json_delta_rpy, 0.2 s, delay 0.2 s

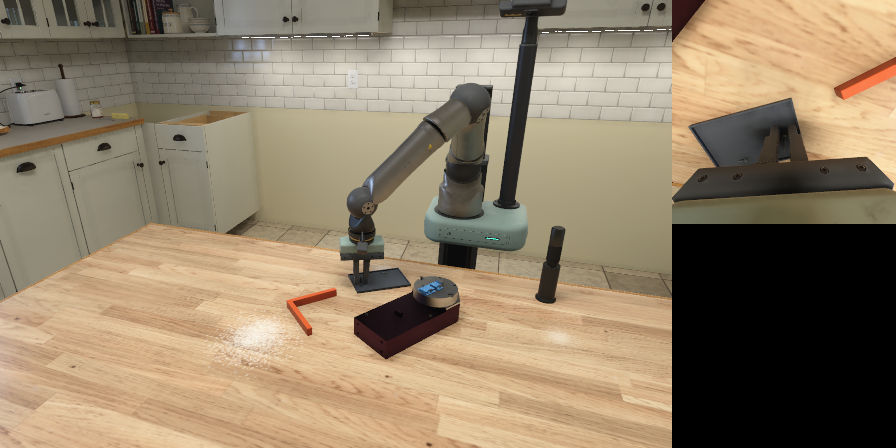R 521 -205 16, -6 -3 -100, 39 -92 0, 12. Base. Camera 1518 95 608, -87 -32 -38, -34 94 -2

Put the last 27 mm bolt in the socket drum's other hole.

{"arm": {"position": {"x": 0.0, "y": 0.0, "z": 0.5}, "grip": 0.00}}
